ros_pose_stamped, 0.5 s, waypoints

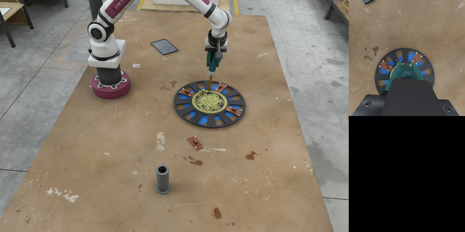R 447 13 913, -2 34 -94, 100 1 -1, 28. Camera 385 -996 1563, -7 72 -69, 100 10 0
pose: {position: {x: 0.4468, y: 0.0129, z: 0.9128}, orientation: {x: -0.693, y: -0.700, z: -0.115, w: 0.126}}
gripper: {position: 0.0279}

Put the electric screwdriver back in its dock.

pose: {position: {x: 0.4468, y: 0.0127, z: 0.9136}, orientation: {x: -0.693, y: -0.700, z: -0.115, w: 0.126}}
gripper: {position: 0.0000}
